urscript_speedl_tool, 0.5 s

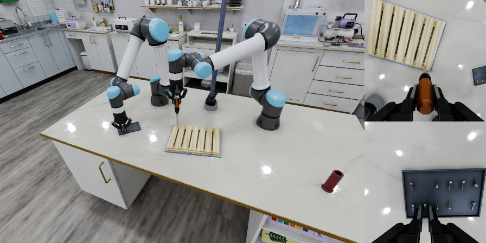R -407 777 960, 0 100 0, 94 0 33, 10. L -49 587 992, -1 100 0, -99 -1 -12, 29. Camera 805, -2 60 80, 100 3 0

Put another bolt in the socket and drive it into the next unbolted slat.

speedl(in_tool([0.000, 0.000, 0.000, 0.00, 0.00, 0.00]), a=5) # right
rq_move(254) # right
speedl(in_tool([-0.002, 0.002, 0.011, 0.00, 0.00, 0.00]), a=5) # left
rq_move(225) # left
